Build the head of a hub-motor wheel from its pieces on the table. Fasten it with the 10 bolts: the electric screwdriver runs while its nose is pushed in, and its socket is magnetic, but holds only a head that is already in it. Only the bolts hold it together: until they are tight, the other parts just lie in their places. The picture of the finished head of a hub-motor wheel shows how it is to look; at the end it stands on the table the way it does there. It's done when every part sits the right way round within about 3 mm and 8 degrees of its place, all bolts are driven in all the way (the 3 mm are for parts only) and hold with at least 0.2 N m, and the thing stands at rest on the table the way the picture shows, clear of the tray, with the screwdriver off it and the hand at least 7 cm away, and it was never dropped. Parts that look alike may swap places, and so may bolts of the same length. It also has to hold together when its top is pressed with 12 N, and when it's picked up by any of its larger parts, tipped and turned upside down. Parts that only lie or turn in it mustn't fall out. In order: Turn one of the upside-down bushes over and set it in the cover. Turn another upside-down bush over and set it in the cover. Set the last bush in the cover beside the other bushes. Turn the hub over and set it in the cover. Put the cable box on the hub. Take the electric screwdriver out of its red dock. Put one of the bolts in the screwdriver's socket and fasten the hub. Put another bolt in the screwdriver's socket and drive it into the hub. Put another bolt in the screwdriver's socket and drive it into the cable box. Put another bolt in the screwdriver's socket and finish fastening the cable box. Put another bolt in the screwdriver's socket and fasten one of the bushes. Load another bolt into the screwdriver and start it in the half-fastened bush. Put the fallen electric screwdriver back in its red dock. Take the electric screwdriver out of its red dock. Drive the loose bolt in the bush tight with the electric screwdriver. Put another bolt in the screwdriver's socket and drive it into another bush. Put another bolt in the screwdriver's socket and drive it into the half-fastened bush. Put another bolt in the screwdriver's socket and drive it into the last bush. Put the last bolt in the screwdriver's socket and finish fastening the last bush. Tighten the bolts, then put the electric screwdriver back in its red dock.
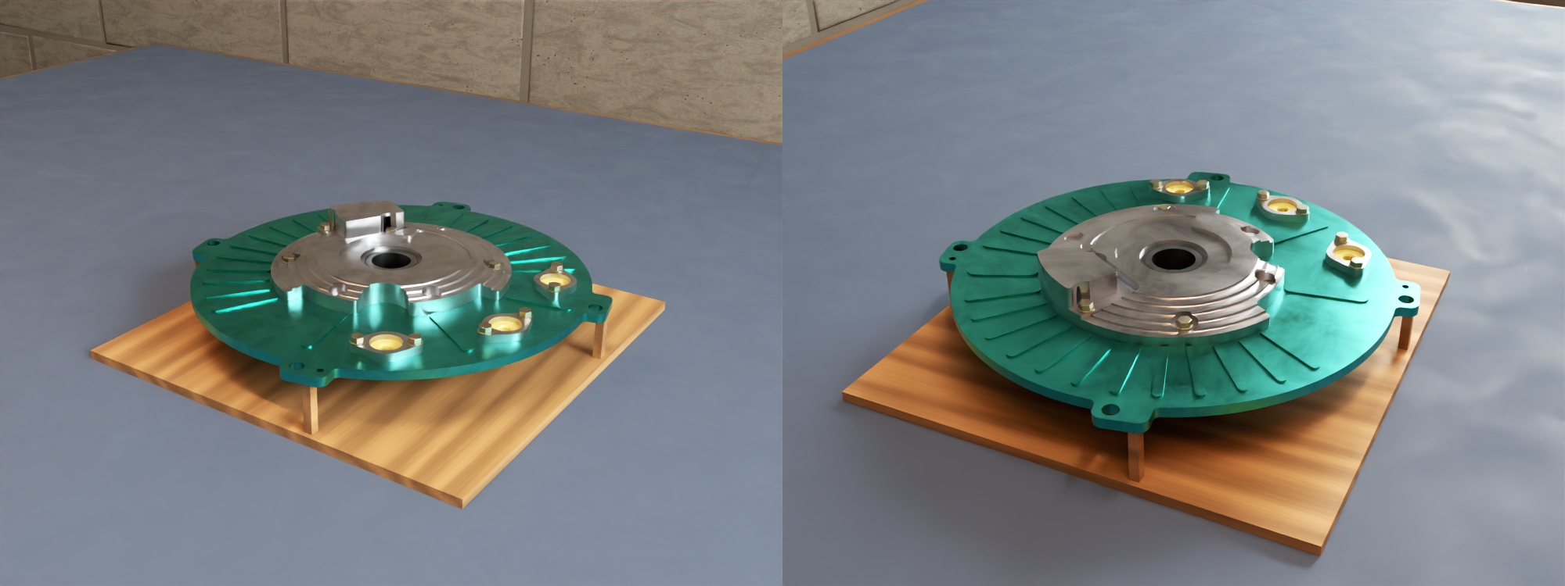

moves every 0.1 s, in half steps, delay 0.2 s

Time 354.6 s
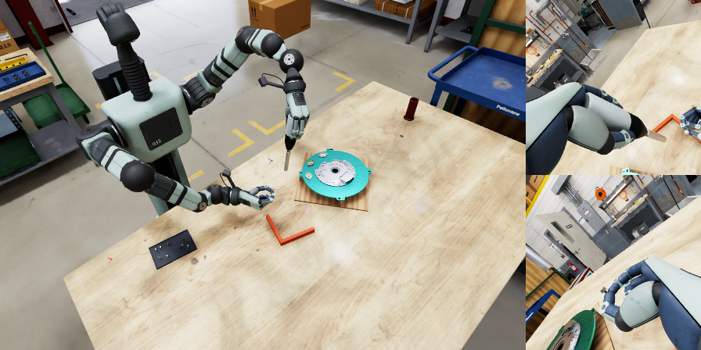C546 R494711433588495548548505412000t516534590i516546591m505538553r492536547e397666413 L508656440482598488464504593027t513481604i520442605m506441606r492464547e476623529

R514496509501500492500
R503496505
hold
R497498501
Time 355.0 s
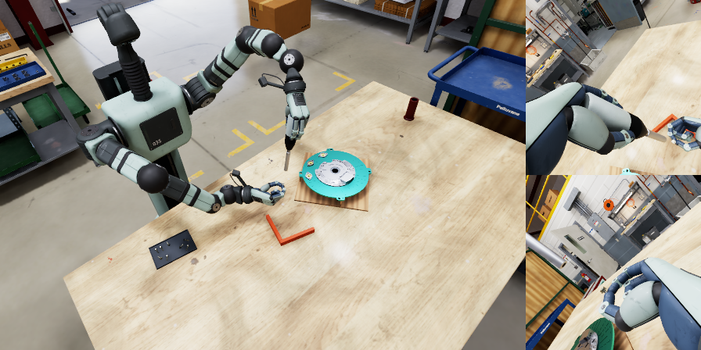C546 R502710436586484548548501412000t516534590i516545591m505538553r492536547e402675418 L508656440482598488464504593027t513481604i520442605m506441606r492464547e476623529

hold
Rt500510494
hold
hold
hold
